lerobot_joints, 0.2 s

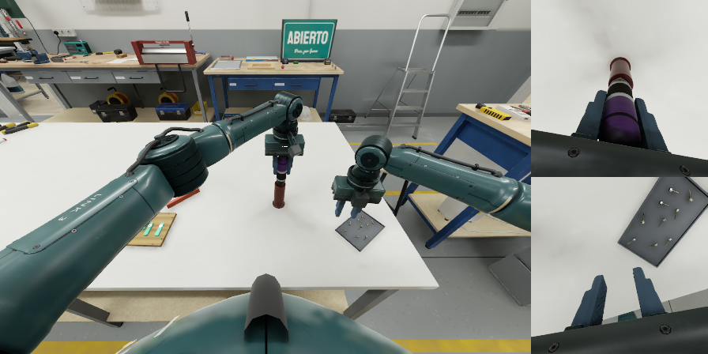R joints 69 51 -75 107 77 -92 -119, 440 -232 121, -1 -1 -100, -13 -99 1, 33. L joints 84 -11 -78 35 76 -93 45, 574 -52 170, 1 1 -100, 0 100 1, 32. Torso joints 379. Base. Head 0 42. Camera 114 0 554, 74 0 -67, 0 -100 0
{"right_j1.pos": 69.0, "right_j2.pos": 51.4, "right_j3.pos": -75.2, "right_j4.pos": 106.6, "right_j5.pos": 77.2, "right_j6.pos": -92.2, "right_j7.pos": -119.0, "right_grip.pos": 30, "left_j1.pos": 84.1, "left_j2.pos": -11.3, "left_j3.pos": -77.8, "left_j4.pos": 35.2, "left_j5.pos": 75.6, "left_j6.pos": -92.9, "left_j7.pos": 45.5, "left_grip.pos": 29, "t1.pos": 379.4, "forward.pos": 0.0, "left.pos": 0.0, "turn_left.pos": 0.0, "pan.pos": 0.1, "tilt.pos": 42.0}

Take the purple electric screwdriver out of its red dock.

{"right_j1.pos": 67.6, "right_j2.pos": 52.0, "right_j3.pos": -73.9, "right_j4.pos": 105.9, "right_j5.pos": 76.8, "right_j6.pos": -92.3, "right_j7.pos": -104.1, "right_grip.pos": 63, "left_j1.pos": 86.1, "left_j2.pos": -10.9, "left_j3.pos": -76.5, "left_j4.pos": 36.3, "left_j5.pos": 76.1, "left_j6.pos": -95.1, "left_j7.pos": 46.0, "left_grip.pos": 0, "t1.pos": 379.6, "forward.pos": 0.0, "left.pos": 0.1, "turn_left.pos": 0.0, "pan.pos": 0.2, "tilt.pos": 42.0}
